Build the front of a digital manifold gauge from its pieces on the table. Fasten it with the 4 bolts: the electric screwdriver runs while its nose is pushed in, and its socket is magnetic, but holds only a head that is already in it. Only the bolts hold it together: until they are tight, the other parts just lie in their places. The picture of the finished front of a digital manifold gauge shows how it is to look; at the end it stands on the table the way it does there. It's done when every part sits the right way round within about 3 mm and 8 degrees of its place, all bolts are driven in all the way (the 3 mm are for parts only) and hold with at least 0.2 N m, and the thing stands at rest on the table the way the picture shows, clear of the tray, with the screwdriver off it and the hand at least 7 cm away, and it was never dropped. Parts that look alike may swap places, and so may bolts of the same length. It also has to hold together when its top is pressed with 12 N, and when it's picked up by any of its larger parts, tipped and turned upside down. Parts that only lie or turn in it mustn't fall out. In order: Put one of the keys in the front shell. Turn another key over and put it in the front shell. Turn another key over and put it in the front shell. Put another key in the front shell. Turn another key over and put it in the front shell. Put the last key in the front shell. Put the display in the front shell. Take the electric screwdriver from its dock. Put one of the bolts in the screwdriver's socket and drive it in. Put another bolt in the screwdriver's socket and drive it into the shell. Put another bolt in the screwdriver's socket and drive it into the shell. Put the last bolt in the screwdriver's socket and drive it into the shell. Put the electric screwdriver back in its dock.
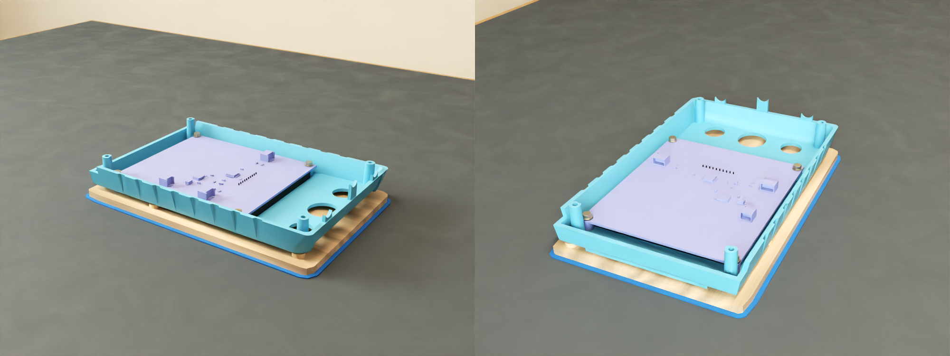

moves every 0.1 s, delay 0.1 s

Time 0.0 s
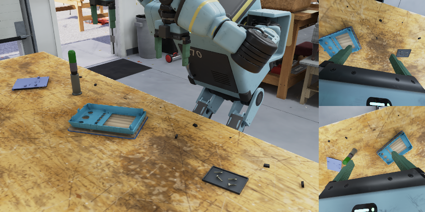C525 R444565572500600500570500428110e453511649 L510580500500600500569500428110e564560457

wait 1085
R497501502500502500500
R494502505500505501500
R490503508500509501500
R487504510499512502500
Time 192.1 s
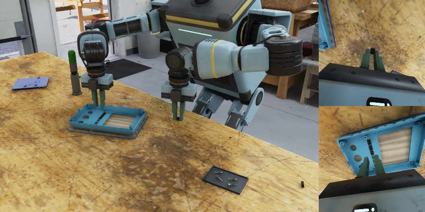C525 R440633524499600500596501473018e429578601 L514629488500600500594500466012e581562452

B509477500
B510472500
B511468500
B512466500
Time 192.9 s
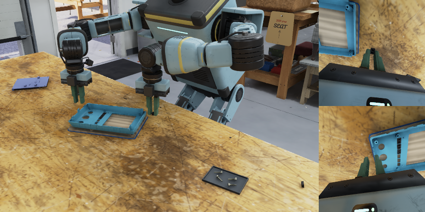C525 R414633536499600500596500473018e404578613 L489629500500600500594500465012e556562464

B507479500
B505485500
B503491500
hold
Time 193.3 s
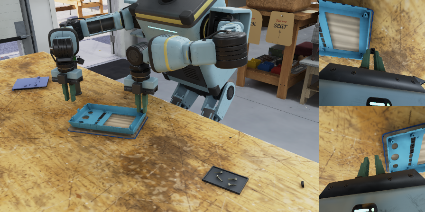C525 R408633540500600500596500473018e398578616 L482629504500600500594500465012e549562468

hold
hold
hold
hold
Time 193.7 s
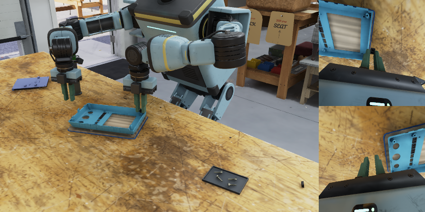C525 R408633540499600500596501473018e398578616 L482629504500600500594500466012e549562468

hold
hold
hold
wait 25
R495499504500502500500 L498500500500495500500
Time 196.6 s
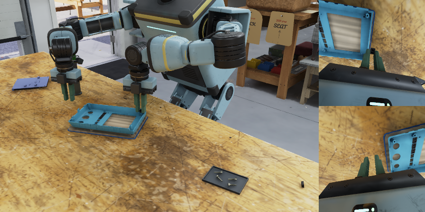C525 R407633540499600500596501473018e398578616 L482629504500600500594500465012e549562468

R485498511500506500500 L493500501500485500500
R474497520500509500500 L487500502500475500500
R465496527500512500500 L483500503500467500500
R460495531500515500505 L481500503500462500500
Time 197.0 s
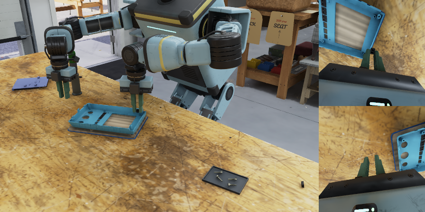C525 R397631548499600500592501461018e396578625 L477629505500600500600500499012e544562469

R458494532500516500500e495494531 L481500503500460500500e482498505
R458495532500516500500 L481500503500459500500
R459494532500515500497 L481500503500459501500
R459495532500515500500 L481500503500459501500
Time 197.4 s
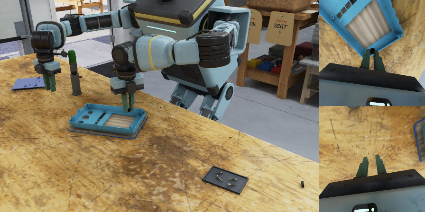C525 R379629562500600500580500441020e394576637 L469629506500600500582500557012e537562471

R459495532500515500500 L480500502500459500500e482498507
R458495532500516500500 L480500502500459500500
R458494532500516500500e500493515 L481500503500459500500
R462495535500516500503 L481500503500459500500
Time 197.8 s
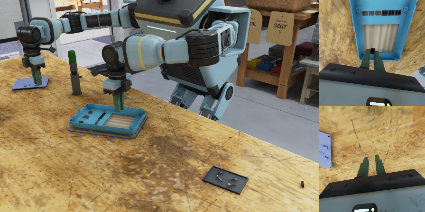C525 R361627576500600500564500423020e394574646 L460629507500600500534500594012e529562474

R468496540500518501500 L481500503500459500500
R482500545501519500500 L481500503500460500500
R499503548500520500500 L480500503500460501500
R515505548500519500500 L480500503499459501500e483498510
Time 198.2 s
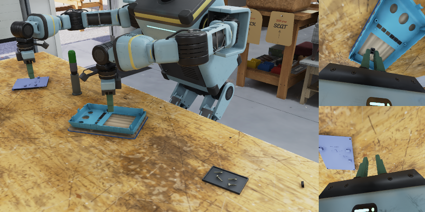C525 R353626595500600500540500408023e396573659 L452629509500600501474499597012e522563478

R526506545500517500500e515495551 L481500503499459500500
R530507542500516500503 L481500503500461500500
R531508541500515500500 L482502502500463500500
R532508541500515499500 L483505502500465500500
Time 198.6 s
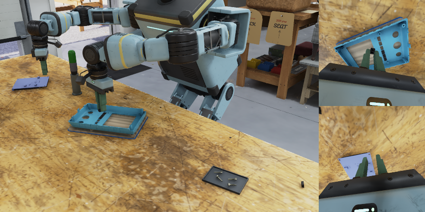C525 R365629614499600500516500401026e404571681 L444629510500600500425500566012e515563483

R532509541500516499500 L485508502500466500500
R532509541500516499500 L487513502500472501500
R533509541500515499500 L491520501500481501500
R532508541500515499505 L495524500500489500500
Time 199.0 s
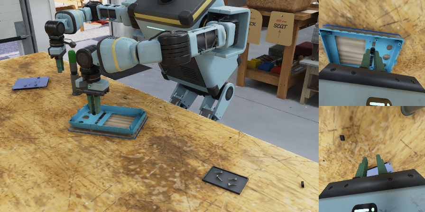C525 R379633632499600500493500400026e416567698 L438635511500600500405500530012e510567486

R530508540500514500500 L497522500
R527511536500513500497e532489526 L499515500
R524515530500511499500 L500507501
R516517520500508499500
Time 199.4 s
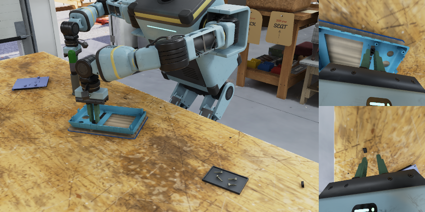C525 R391638647499600499473499404027e430561710 L437642511500600500404500526012e509569488

R508520511 L500502500500500500500
R501515502
R499508500
hold
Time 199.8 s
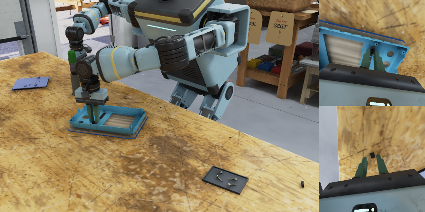C525 R393644650500600500470500405027e431561710 L437642511500600500403500526012e509570488

hold
hold
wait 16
L500502499500499500500
L500504499
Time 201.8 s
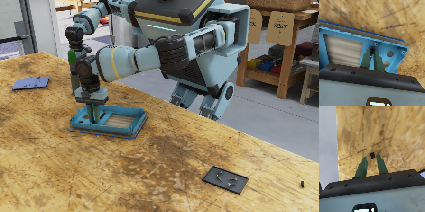C525 R393644650500600500470500405027e431561710 L437643510500600500403500525012e509570488

L500505499
L500504499
hold
L500502500
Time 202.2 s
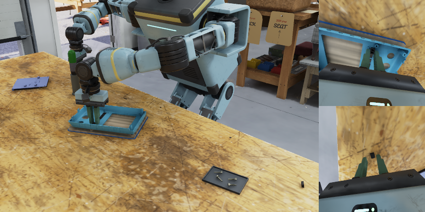C525 R393644650500600500470500405027e431561710 L437644510500600500403500525012e509571488

L500502500
L500503500
hold
L500502500
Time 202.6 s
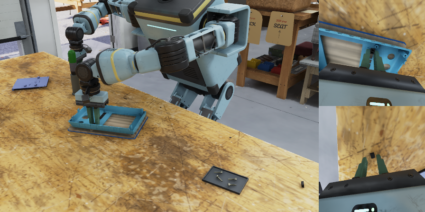C525 R393644650500600500470500405027e431561710 L437645510500600500403500525012e509571488

hold
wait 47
R500500500500500500495
R500503499
R501507498500499500497
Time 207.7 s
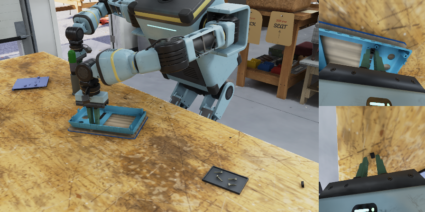C525 R393645650500600500470500405022e431561710 L437645510500600500403500525012e509571488

R501509498
R500509499
R500506499
hold
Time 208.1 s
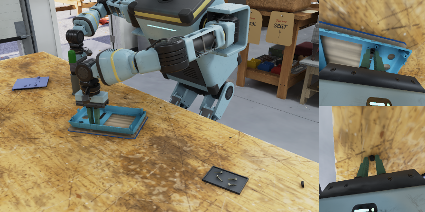C525 R393648649500600500471500404020e429561709 L437645510500600500403500525012e509571488

R500500500
R500500500500500501493
hold
R500500500
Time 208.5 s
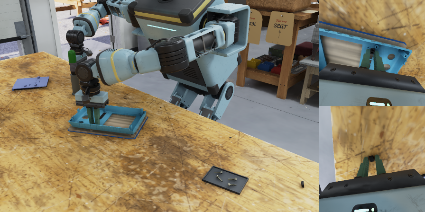C525 R393648649499600500471500404013e429561709 L437645510500600500403500525012e509571488

R500500500500500499495
hold
R500500500500500500500
hold
R500500500500500500497
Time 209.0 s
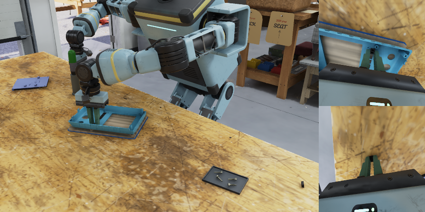C525 R393648649500600500471500404010e429561709 L437645510500600500403500525012e509571488

hold
R500500500500500500497
R500500500500500500497
R500500500500500500497
R500500500500500500497
R500500500500500500497
R500500500500500500497
R500500500500500500497
R500500500500500500497
R500500500500500500497
R500500500500500500497
R500500500500500500497
R499500500500500500497
R499500500500500500497
R500500500500500500497
R500500500500500500497
R500500500500500500497
R500500500500500500497
R500500500500500500497
R500500500500500500497
R500500500500500500497
R500500500500500500497
R500500500500500500497
R500500500500500500497
R500500500500500500497
R500500500500500500497
R500500500500500500497
R500500500500500500497
R500500500500500500497 L500501500500500500514
R500500500500500500497 L500501500500500500505
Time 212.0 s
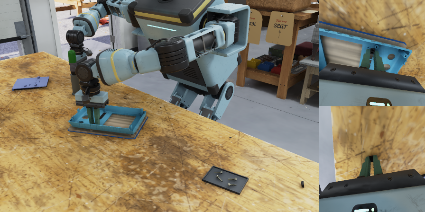C525 R393648649500600500471500404010e429561709 L437645510500600500403500525013e509571488

R500500500500500500497
R500500500500500500497
R500498500500500500497 L499499500
R500489499500500500497 L499490500
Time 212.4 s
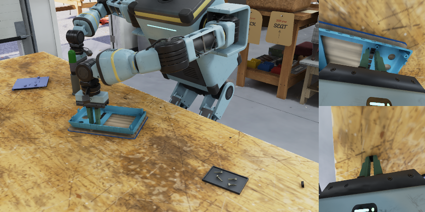C525 R393648649500600500471500404010e429561709 L437645510500600500403500525017e509571488

R500479498500500500497 L498479501501500501500
R502471493498501499497 L497470505506500502500
R503467486495502497497 L495467511513500504504
R505466477491503496497 L491465518521500506500
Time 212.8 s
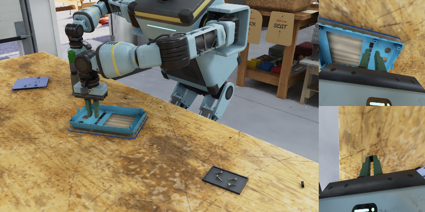C525 R394636646502600496470497405010e432560711 L436633512497599509403494525021e511567486

R507466470488504494497e501505501 L488463524529499508500
R508465466487505493497 L485461527534499510500
R508464463486506493497 L484459530536499511500
R509463462485506492497 L484458531537499512500
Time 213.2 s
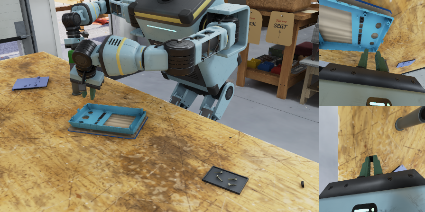C525 R397621632509597477462482409010e431562710 L430616524483583553406471516021e515573483

R509463461484505492497 L485457531538499512500
R508462460484505493497 L485456529539499512500
R508463460484506492497 L485455529539499512504
R509464459484505491497 L486455528539499512500
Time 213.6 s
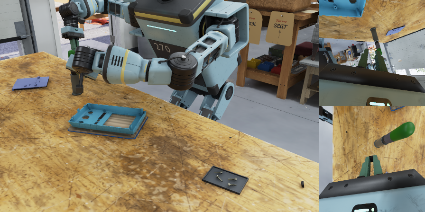C525 R401604614517587454452467419010e427562708 L424597536471537588413452492022e516587486

R510465459485505492497 L486455526538499511500
R510467457485505492497 L487458525536499511500
R510469455485504491497 L488461524533499510500
R510471454484504490497 L489467523526499508500
